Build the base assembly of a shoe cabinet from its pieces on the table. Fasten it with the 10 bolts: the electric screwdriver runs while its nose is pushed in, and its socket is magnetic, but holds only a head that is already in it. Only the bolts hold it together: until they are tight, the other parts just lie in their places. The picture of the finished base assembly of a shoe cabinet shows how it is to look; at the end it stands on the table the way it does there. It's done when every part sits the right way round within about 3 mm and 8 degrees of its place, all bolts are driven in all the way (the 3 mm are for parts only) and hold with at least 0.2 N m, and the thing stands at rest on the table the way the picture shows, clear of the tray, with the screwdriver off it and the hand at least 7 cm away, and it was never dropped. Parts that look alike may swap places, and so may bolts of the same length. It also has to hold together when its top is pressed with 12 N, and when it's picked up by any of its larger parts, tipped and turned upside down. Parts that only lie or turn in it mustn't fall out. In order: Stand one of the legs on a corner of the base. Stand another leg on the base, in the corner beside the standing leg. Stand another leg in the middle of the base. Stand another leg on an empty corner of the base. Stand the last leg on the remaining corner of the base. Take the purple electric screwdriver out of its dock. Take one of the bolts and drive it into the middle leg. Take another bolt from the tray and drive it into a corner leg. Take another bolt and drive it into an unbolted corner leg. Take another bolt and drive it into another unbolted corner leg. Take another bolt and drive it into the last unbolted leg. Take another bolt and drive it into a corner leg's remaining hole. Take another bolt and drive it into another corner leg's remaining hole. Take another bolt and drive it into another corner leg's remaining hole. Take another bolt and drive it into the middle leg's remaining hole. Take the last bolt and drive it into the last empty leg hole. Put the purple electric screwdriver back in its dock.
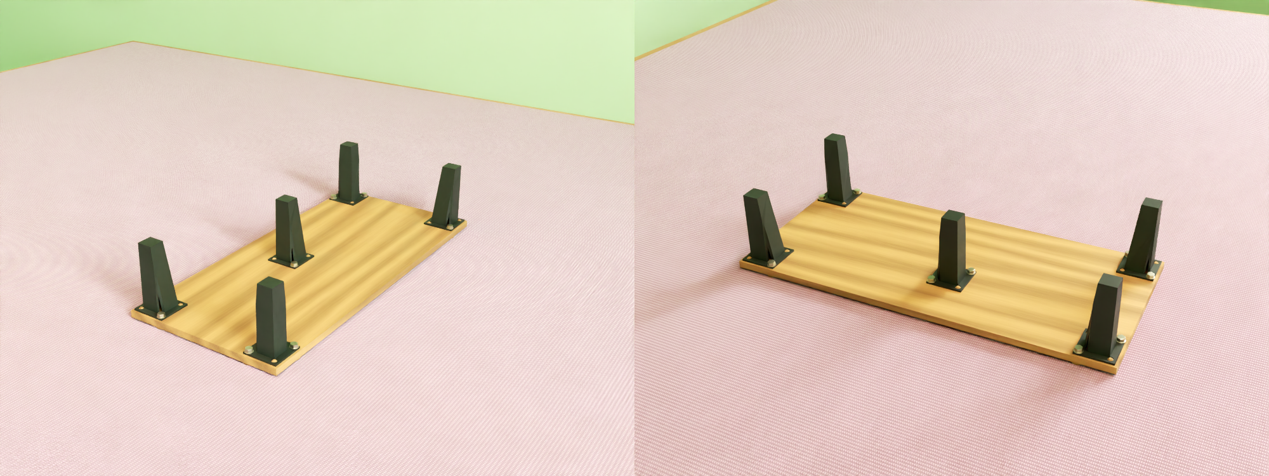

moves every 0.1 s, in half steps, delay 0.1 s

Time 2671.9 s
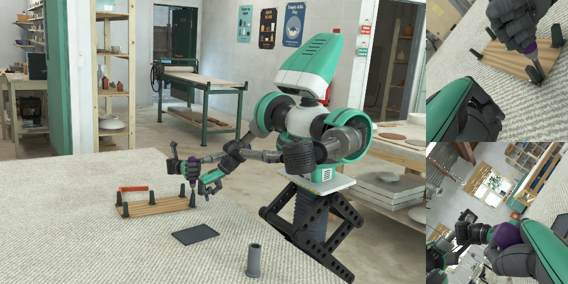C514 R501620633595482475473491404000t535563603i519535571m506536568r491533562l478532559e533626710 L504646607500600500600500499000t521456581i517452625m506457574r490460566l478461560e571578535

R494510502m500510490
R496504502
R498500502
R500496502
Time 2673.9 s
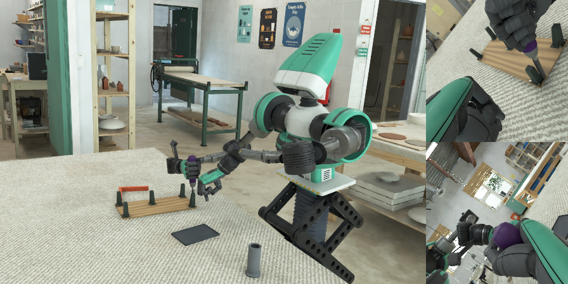C514 R501619633595481475473490404000t535563603i520535571m506536568r491533562l478532559e534626711 L503646607500600500600500499000t521456581i517452625m506457574r490460566l478461560e571578535

R494502504498500498500
R486502510494500492500
R479500517492500486500
R473500519489500484500i502510484
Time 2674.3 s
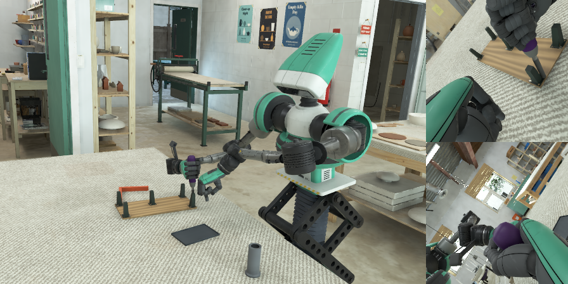C514 R500619634594479475472488405000t535563603i520535571m506536568r491533562l478532559e534627710 L503646607500600500600500499000t521456581i517452625m506457574r490460566l478461560e571578535

R471500521487500482500
R471500523487500480500
R471502523487500480500
R471502521487500480500l500508490
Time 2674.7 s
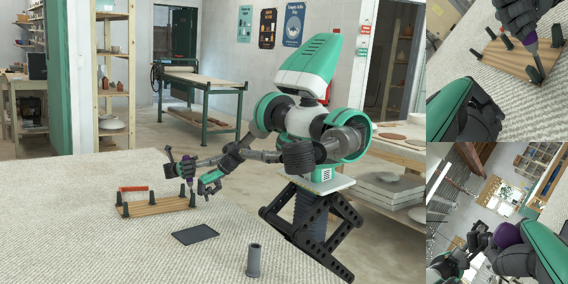C514 R493618639590463478470483406000t535563603i520535571m506536568r491533562l478532559e533628705 L503646607500600500600500499000t521456581i517452625m506457574r490460566l478461560e571578535

R480492515492500488500
R496476504500500498500
R514456492508500512500e499486530
R531446479517500523500
